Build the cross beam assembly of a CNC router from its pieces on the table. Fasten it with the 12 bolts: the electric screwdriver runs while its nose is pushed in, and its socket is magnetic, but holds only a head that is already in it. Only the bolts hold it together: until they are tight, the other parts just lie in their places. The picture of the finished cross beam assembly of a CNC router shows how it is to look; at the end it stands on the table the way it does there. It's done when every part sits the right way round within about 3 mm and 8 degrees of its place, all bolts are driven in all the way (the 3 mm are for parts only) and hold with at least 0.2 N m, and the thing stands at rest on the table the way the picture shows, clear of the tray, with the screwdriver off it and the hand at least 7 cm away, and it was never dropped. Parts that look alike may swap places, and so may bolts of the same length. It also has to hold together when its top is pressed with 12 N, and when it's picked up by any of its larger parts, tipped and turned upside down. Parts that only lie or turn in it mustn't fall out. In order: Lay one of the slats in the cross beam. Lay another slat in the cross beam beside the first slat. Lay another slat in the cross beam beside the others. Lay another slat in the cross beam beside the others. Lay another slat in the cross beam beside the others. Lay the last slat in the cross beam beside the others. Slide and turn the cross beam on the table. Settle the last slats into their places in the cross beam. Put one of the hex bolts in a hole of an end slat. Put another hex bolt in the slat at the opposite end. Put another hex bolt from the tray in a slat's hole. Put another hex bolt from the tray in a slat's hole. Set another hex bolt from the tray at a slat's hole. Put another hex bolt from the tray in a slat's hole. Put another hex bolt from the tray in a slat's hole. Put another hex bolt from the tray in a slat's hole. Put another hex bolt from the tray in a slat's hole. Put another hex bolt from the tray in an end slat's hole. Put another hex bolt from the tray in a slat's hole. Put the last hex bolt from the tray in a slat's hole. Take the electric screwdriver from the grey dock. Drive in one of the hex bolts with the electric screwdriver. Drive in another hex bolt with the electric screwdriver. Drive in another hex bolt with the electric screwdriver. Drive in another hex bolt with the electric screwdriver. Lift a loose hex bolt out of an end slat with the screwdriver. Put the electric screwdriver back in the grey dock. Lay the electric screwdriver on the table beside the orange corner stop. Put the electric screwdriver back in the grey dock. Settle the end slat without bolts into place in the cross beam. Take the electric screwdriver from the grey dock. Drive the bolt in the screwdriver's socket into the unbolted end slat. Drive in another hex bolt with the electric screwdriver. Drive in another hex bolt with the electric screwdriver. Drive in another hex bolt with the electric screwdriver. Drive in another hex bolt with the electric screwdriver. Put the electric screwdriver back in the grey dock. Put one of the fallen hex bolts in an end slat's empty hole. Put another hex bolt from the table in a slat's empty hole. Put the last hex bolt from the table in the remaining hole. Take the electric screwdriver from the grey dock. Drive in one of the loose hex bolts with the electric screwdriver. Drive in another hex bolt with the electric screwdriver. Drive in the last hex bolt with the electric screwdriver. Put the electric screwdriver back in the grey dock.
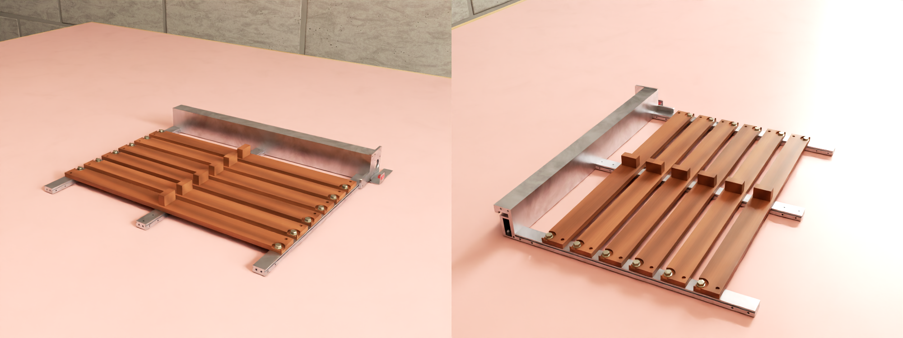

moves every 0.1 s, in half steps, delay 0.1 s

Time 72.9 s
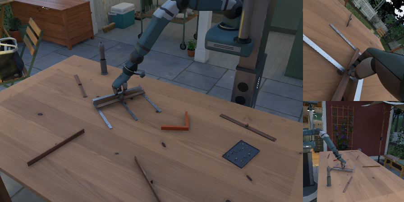C534 R457706576501600506411503455000t515538625i516556625m507545563e536588614

R500510500
R500508500
R500506500
hold
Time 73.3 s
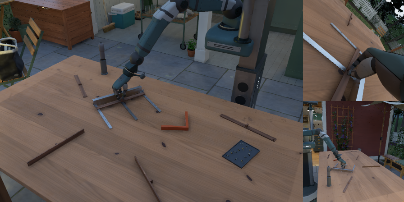C534 R457708576501600506411503455000t515538625i516556625m507545563e536590613

hold
R501500502
hold
hold
R501502502499500503500
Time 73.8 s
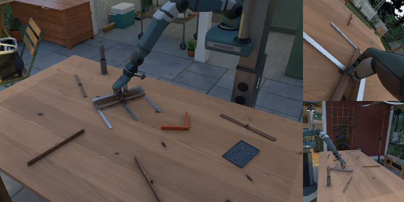C534 R457708576501600506411503455000t515538625i516556625m507545563e536590613

R503504501
R503504501499500503500
R503502501499500503500
hold
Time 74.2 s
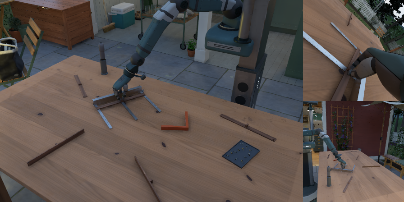C534 R457709576499600505411501455000t515538625i516556625m507545563e536590613

R500502500
hold
hold
Ri501493498
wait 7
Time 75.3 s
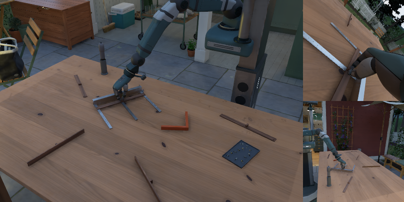C534 R457709576498600505411500455000t515539624i516555625m507545563e536590613

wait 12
Rt501506498i501494498
Rt500502499i500498499
Rt500499500i500501500
Rt500497500i500503500
Rt500495500i499505500
Rt500487500i499513500m500499505
Rt501486500i499515500m500498507
Rt501487500i499514500m500500505
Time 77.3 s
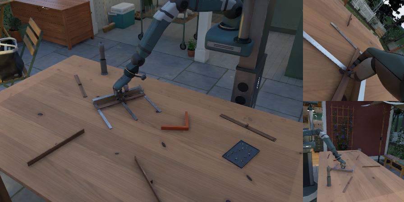C534 R457709576498600505411501455007t515531624i516563625m507544565e536590613

Rt501491499m500500506
Rt500497500i500503501m499500506
Rt500506500i500499500m499500504
Rt500512499i501494499m500500499
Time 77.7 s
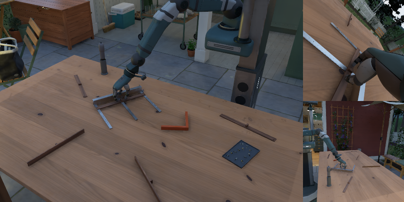C534 R457709576498600505411500455021t515521624i515572625m506543573e536590613

Rt500512499i501493499m500500497
Rm500500497
Rm500500497
Ri500497500m500500497
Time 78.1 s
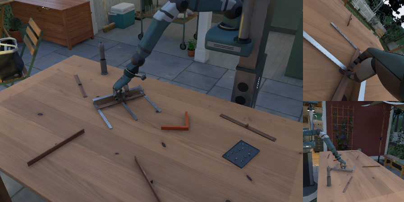C534 R457709576498600505411501455006t516534623i516566624m506544570e536590613

R500498500t500492501i499502501m500500502
R500490500m500500502
R501484502i499503501
R506478506i500500501m500500502
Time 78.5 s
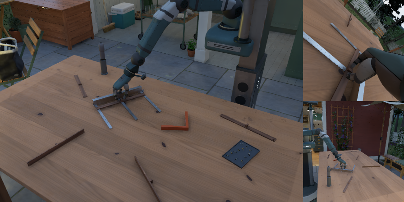C534 R457708576498600505411501455013t515528624i515567625m506543571e536589613

R514474513
R522478520500502500500i500499500m500500502
R528486526m500500502
R521492523500502500500
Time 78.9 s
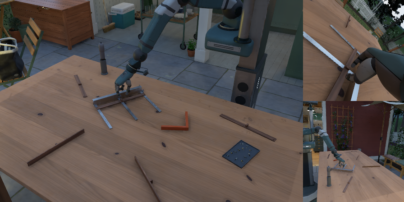C534 R461703579498600505411500455014t515526624i515567626m506543573e537583615

R515494515
R508498507
R502498504
hold
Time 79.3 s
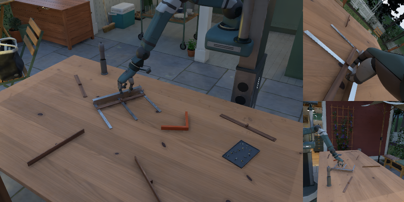C534 R463702582498600505410500456014t515526624i515567626m506543574e538579616

hold
hold
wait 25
R500484500505492497500
R500466500515482494500
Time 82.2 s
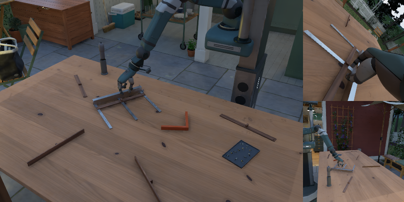C534 R463702582498600505411501455014t515526624i515567626m506543574e538579616

R500458504520476494500
R499460512521472493500
R501468520523472492500
R502478529522472490500
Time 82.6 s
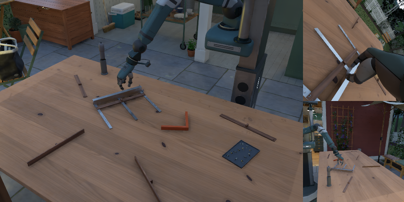C534 R463693584500598520421513441014t515526624i515567626m506543574e540574617

R502488533522472490500
R501494531522470490500
R503498530519470490500
R505500531519470490500
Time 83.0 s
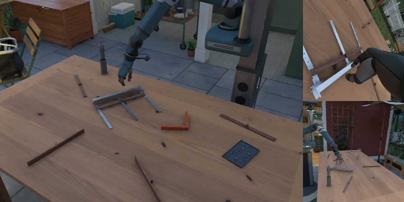C534 R464691592501593536437529428014t515526624i515567626m506543574e540573619

R506502533518470488500
R505502531517470489500
R508502527516468487500
R507500526514468488500
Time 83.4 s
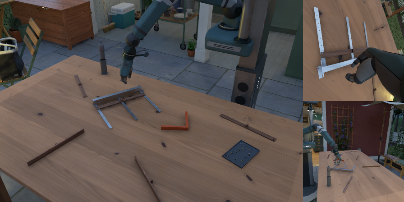C534 R465691600498587550461545420014t515526624i515567626m506543574e538574620

R507500526513468486500
R507500526513468486500
R508502527510468485500
R508502527510468485500
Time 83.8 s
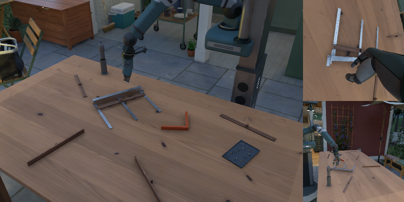C534 R467691605494583556483554418014t515526624i515567626m506543574e537576621

R508500527509466486500
R508498527508466485500
R508500527507468483500
R507502526505468484500
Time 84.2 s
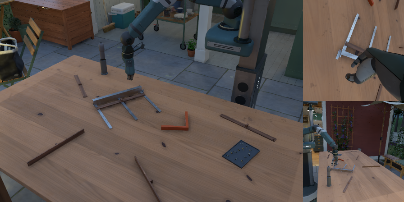C534 R469691611488580559514560421014t515526624i515567626m506543574e535579623

R507500526503468485500
R509498525502468483500
R510498527502468483500
R511500528499468482500
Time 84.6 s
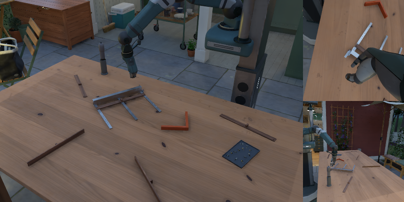C534 R470691616483580557537559428014t515526624i515567626m506543574e534581625

R509500529499468482500
R509500529497468481500
R511500528497468481500
R511498528494468480500
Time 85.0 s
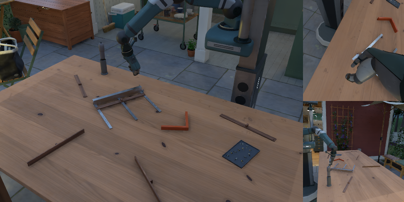C534 R472691623481583552561551440014t515526624i515567626m506543574e533583627

R512498530494470480500
R512498530492470481500
R512498530491470480500
R512498530489472479500
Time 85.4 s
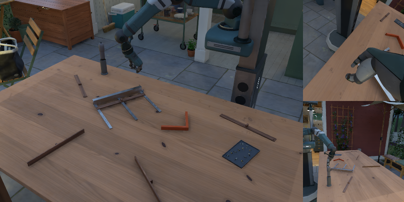C534 R474691629482589542580538454014t515526624i515567626m506543574e532585631

R513500532489472479500
R513500532487472480500
R514498534485474481500
R517498536482476480500
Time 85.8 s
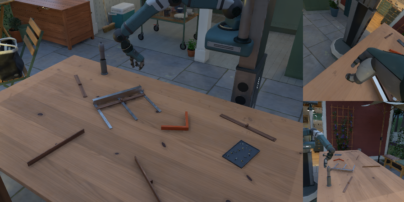C534 R477691636488595530593521471014t515526624i515567626m506543574e530588635

R520500541482476480500
R522502545480478479500
R529508550485488485500
R536514554491500491500
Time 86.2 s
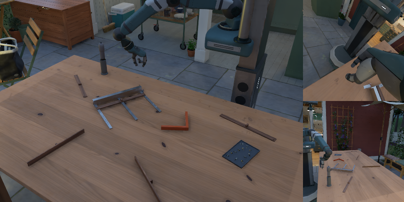C534 R482691646499599515599503485014t515526624i515567626m506543574e529591641

R529526541
R516538521499504498500
R506530506
R502512499
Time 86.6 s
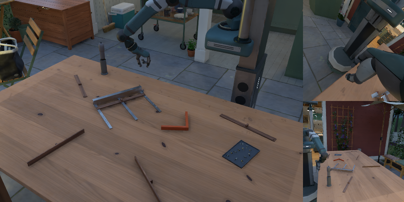C534 R487698653502599512599500483014t515526624i515567626m506543574e528593647

hold
hold
hold
R500500500
R500500496 B503500506
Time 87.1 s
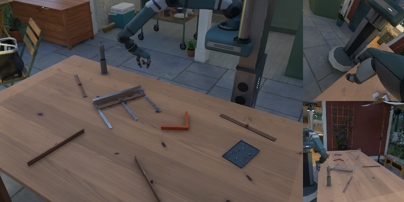C534 R487698653502599512599500483014t515526624i515567626m506543574e528593647

R499500485501496502500 B509500517
R496500468500492500500 B516500531
R497500456500490500500 B522501542
R499500453500490500500 B528501553
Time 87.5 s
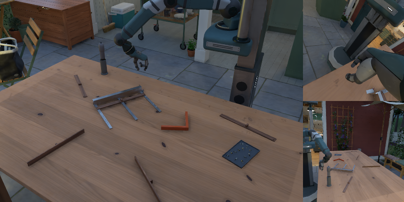C534 R482698642500599512600501493014t515526624i515567626m506543574e525593642

R503500455500490500500 B532502561
R504502461500492500500 B536502568
R506500469500494500500 B538503572
R506500478500494500500 B540503575
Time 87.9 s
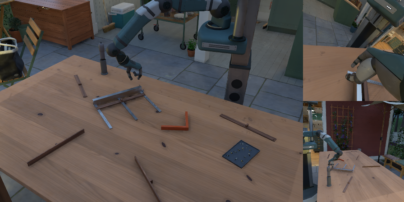C534 R474698611497599512598501519014t515526624i515567626m506543574e516593623

R505500484 B540503575
B540503574
B538503572
R497500506 B535502566
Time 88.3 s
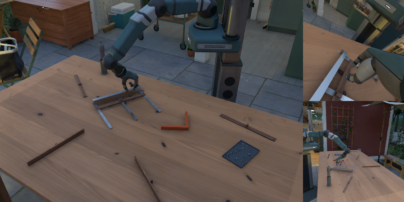C534 R469698578493599511589501546014t515526624i515567626m506543574e506593599

R492500515500504500500 B532502558
R487500523500506500500 B527502550
R482498526500506500500 B521501540
R478498530500508500500 B515501527
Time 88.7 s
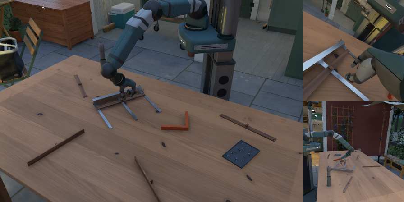C534 R467699564492599510583501556014t515526624i515567626m506543574e502593590

R473498535500510500500 B509501516
R473500538500510500500
R476500536500510500500
R482498526
